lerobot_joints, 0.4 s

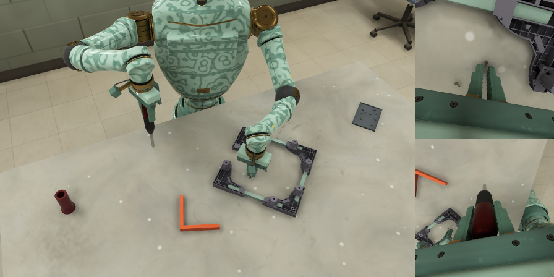R joints 113 39 -78 96 152 -137 -17, 521 -199 282, 0 0 -100, -80 -60 0, 32. L joints 64 17 -46 77 94 -133 -123, 584 153 17, -1 0 -100, -50 -87 0, 9. Torso joints 229. Base. Camera 1340 -66 1086, -66 5 -75, 7 100 0
{"right_j1.pos": 113.4, "right_j2.pos": 39.4, "right_j3.pos": -78.3, "right_j4.pos": 95.6, "right_j5.pos": 152.2, "right_j6.pos": -136.8, "right_j7.pos": -16.6, "right_grip.pos": 29, "left_j1.pos": 64.1, "left_j2.pos": 17.1, "left_j3.pos": -46.3, "left_j4.pos": 76.5, "left_j5.pos": 94.4, "left_j6.pos": -132.7, "left_j7.pos": -122.6, "left_grip.pos": 8, "t1.pos": 229.4, "forward.pos": 0.0, "left.pos": 0.0, "turn_left.pos": 0.0}

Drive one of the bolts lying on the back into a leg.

{"right_j1.pos": 113.5, "right_j2.pos": 39.3, "right_j3.pos": -78.3, "right_j4.pos": 95.5, "right_j5.pos": 152.4, "right_j6.pos": -136.9, "right_j7.pos": -16.6, "right_grip.pos": 0, "left_j1.pos": 63.7, "left_j2.pos": 16.7, "left_j3.pos": -46.2, "left_j4.pos": 75.6, "left_j5.pos": 92.7, "left_j6.pos": -131.3, "left_j7.pos": -124.0, "left_grip.pos": 8, "t1.pos": 229.5, "forward.pos": 0.0, "left.pos": -0.1, "turn_left.pos": 0.0}
